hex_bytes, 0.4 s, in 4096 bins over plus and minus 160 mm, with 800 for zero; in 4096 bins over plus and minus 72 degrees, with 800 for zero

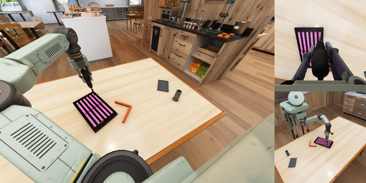R -330 367 484, 0 100 0, 68 0 73, 31. Base. Head -26 45. Camera 551, 0 71 71, 100 0 0

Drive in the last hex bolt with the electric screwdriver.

8817F980C800800800FED800800800800800
